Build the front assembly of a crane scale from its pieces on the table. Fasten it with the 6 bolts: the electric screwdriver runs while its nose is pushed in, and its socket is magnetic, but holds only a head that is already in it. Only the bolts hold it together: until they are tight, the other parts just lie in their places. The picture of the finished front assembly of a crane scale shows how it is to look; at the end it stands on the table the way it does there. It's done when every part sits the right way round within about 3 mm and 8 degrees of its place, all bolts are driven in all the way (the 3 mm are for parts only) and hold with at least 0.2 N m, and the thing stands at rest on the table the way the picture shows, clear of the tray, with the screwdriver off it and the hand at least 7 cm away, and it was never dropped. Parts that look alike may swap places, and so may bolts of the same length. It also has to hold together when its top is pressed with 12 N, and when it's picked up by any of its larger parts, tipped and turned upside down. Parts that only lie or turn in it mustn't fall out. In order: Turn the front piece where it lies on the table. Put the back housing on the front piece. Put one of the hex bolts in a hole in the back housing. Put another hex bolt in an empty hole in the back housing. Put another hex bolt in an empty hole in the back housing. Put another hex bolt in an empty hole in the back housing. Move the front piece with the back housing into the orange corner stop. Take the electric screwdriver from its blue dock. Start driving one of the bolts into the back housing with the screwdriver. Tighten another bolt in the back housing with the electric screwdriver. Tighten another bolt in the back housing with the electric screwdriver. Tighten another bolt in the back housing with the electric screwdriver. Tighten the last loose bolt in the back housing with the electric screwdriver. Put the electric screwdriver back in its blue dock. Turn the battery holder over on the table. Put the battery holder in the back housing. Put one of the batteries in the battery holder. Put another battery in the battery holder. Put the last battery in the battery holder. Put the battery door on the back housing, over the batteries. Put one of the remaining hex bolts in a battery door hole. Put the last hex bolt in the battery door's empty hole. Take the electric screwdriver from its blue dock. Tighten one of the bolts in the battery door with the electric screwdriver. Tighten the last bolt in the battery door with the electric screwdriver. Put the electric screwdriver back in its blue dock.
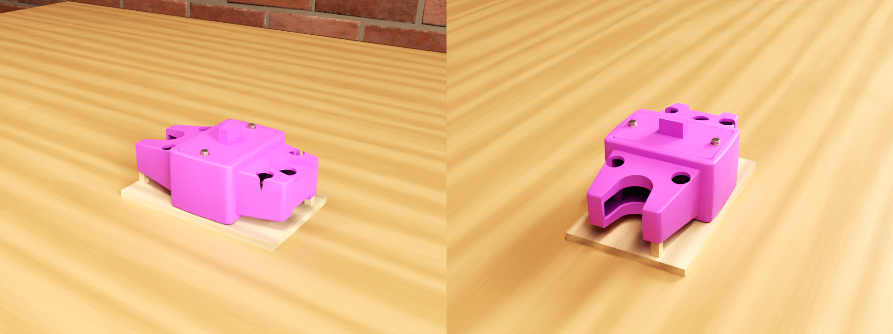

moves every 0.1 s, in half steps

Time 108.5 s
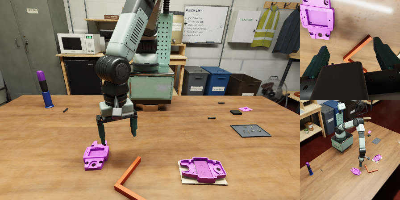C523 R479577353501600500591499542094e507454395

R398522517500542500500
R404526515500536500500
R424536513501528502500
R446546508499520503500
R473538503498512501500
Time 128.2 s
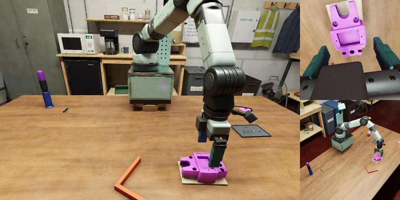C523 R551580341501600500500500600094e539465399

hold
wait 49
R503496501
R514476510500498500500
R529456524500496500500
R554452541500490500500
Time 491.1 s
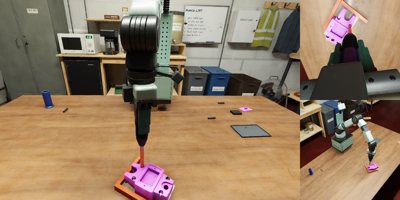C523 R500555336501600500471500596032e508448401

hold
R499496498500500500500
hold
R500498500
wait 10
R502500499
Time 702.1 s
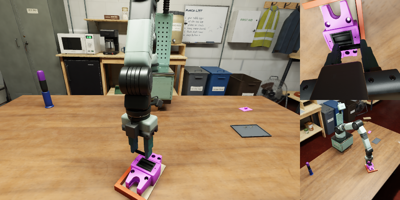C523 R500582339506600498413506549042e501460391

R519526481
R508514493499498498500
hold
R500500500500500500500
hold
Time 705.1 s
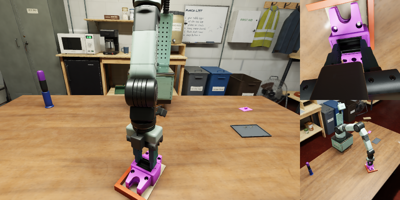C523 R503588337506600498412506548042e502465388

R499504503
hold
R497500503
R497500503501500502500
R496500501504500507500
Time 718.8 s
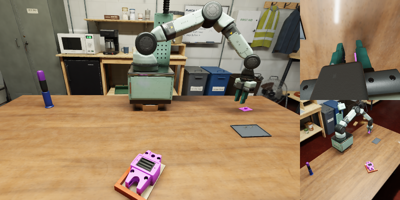C523 R639584450500600500464499593026e583473476

R572532558499508498500
R557538544
R540540531502504499500
R520528515
hold
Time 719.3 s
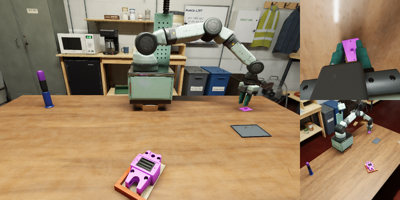C523 R652592460500600501468499595026e587489479

R502500499
hold
hold
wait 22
R507504502
R522510509
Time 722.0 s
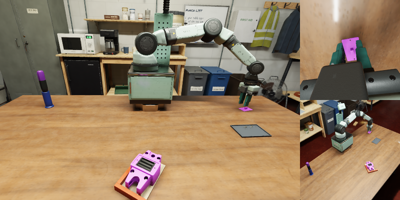C523 R653593461500600501468499595026e587489479

R536518513
R543520515
R535524511
R519526506
R506526500
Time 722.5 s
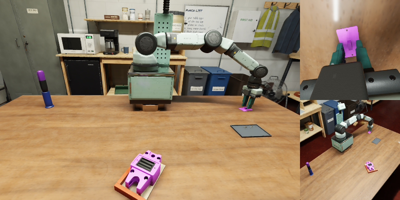C523 R661599463500600501468499595026e589504477

R502518499
R501510502
hold
hold
R500500500498500501474
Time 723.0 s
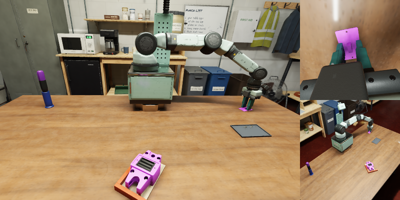C523 R661601464500600501468499595026e589506476

hold
hold
hold
hold
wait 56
R494494496500498500500
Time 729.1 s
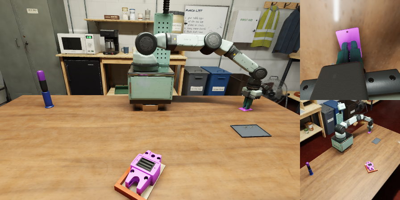C523 R661601464500600500468500595007e589506477

R481476481
R463460466500494500500
R444456453502486499500
R428462444500478500500
R421470440501476502500
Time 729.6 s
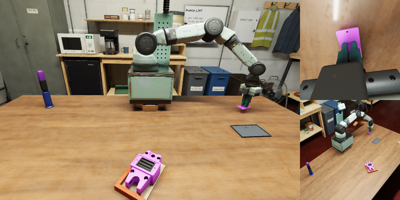C523 R650593454501600501459500591007e587486475

R418476437501474502500
R417480435501470502500
R418482439500468500500
R416484439500468500500
R412484439500466500500
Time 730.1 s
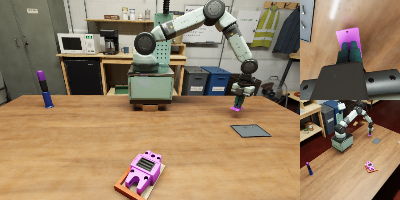C523 R628587438501600501436500577007e580468464

R411484437501464502500
R416486439501464502500
R420488438500464500500
R420486436500462500500
R421486434500460500500
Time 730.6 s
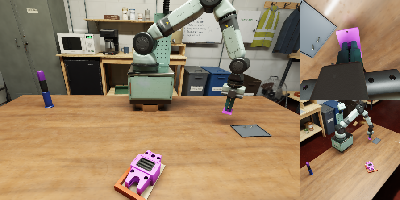C523 R606584421501600501414500551007e570456447

R421488434500460500500
R421488436499460498500
R422488437499458498500
R420490436500458500500
R421492434500460500500
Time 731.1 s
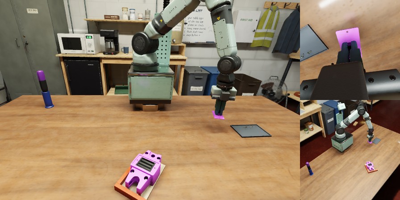C523 R585580404502600501401502516007e556450429

R418490431499460498500
R417490429501458497500
R416492433501458497500
R417492435499460498500
R420494438499460498500
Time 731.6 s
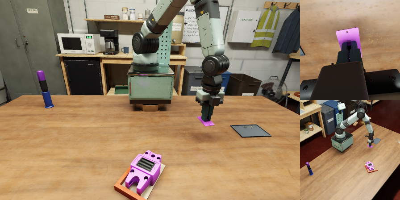C523 R564578386504600502402504479007e537447413

R420496436499460498500
R422498437499462496500
R424498437499462496500
R424500437499464498500
R423502435499464498500
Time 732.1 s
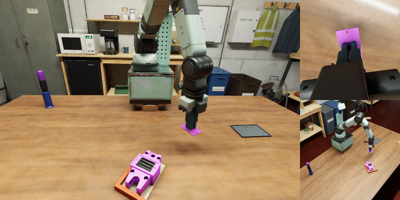C523 R543577369506600503416506446007e516449402

R419502434499466496500
R418502432499466496500
R419504434499468498500
R419506434499470498500
R421510434499472496500
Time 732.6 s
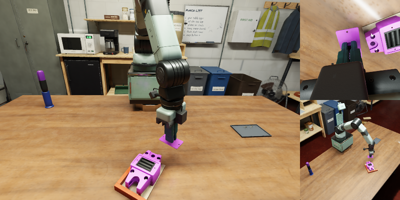C523 R522578351507600504436508423007e496455394

R421514436499474496500
R433518444499478498500
R442522454499482498500
R459526472498488501500
R471526482498494501500
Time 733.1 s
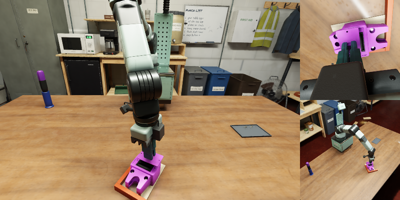C523 R505583338509599505452509413007e482466389

R489516493
R496504499500498500500
hold
hold
hold
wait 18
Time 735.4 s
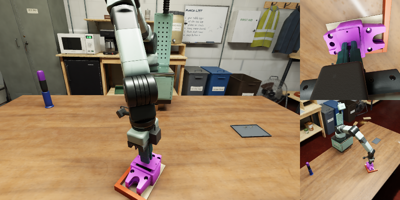C523 R504585337509600505453508412007e481468388

R499504498
R497508499
R496508501
R496506501
R499504503
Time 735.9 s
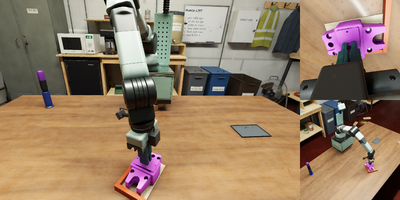C523 R503587337509600505453508412007e481469388

R500504500
R498504501
R497504499
R496502499
R495500497
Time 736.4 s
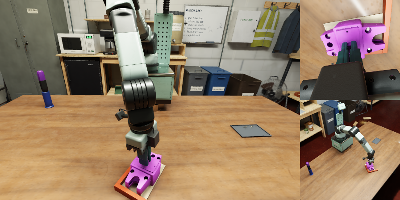C523 R503587337509599505454508412007e481470388

R495502497499500503500
R495502497496500508500
R497504499493500511500
R498504501493500511500
R498504501494500508500
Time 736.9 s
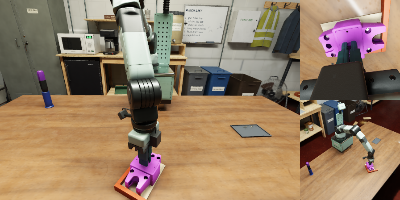C523 R502588337503600501453503412007e485468388

hold
R499504498
hold
hold
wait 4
R498504501500500500514
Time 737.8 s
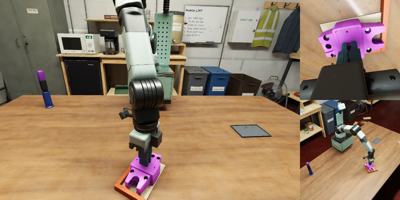C523 R503588337501600501453501412007e487468388

R498504501500500500509
hold
hold
hold
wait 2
R502494499
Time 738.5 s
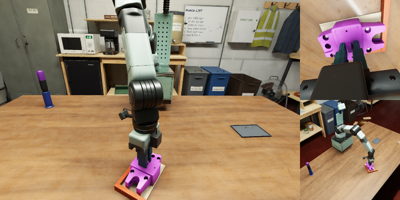C523 R502589337501600501453501412016e487468388

R500488500
R501460502
R499432503
R500440500
R498474501
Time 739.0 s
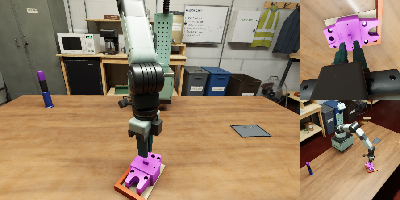C523 R502578337501600500453501412016e486460392

R501496502
hold
hold
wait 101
R500500500500500500510
R511488507
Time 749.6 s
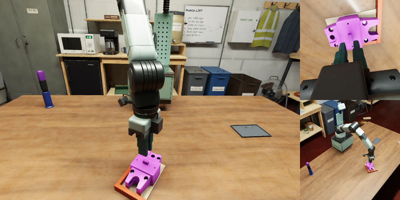C523 R502577338501600501453501412021e486460392

R528470516500502500500
R553462526500504500500
R572470539500506500500
R587482547500506500500
R595490550500506500500
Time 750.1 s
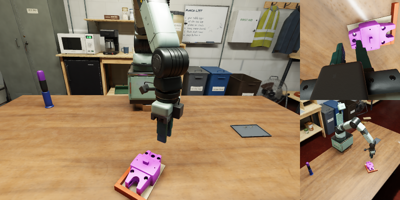C523 R517570346501600500450501414026e495452397

R595494550500508500500
R592496547500510500500
R590500548500510500500
R594500553500510500500
R590502554502510499500
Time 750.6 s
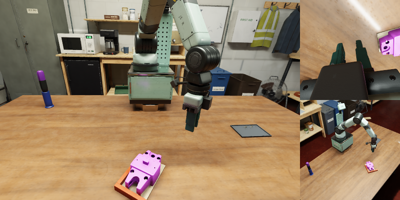C523 R544570361500600500442500419026e512448402

R586506549502510499500
R588508549500510500500
R588508549500510500500
R591508550500510500500
R594510553500510500500
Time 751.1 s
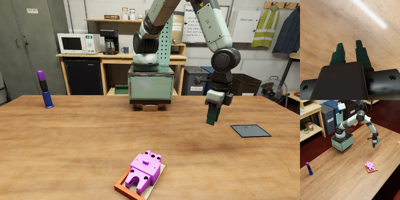C523 R568572374500600500434500425026e529448407

R596512554500510500500
R596512552499512498500
R593514551499512498500
R592516547500510500500
R591520545500510500500
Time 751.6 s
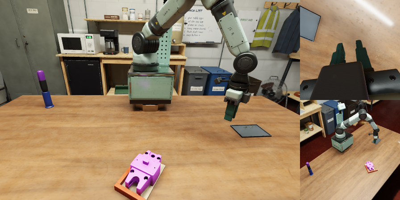C523 R590575386500600500428500431026e547453414

R591522545500510500500
R592522547500510500500
R590520548500510500500
R589524546499508498500
R592528547499508498500
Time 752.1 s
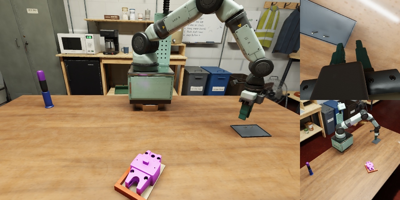C523 R614581398500600500422500438026e563463423

R590536548500508500500
R583542546500508500500
R568548538499506498500
R552546529499504498500
R536544520500504500500
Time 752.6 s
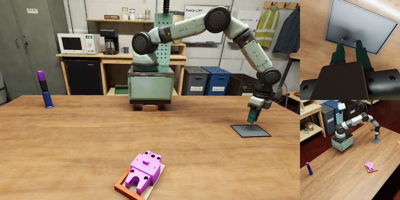C523 R634593410500600500418500443026e576480430

R520536510
R510526505
R504512501
hold
hold
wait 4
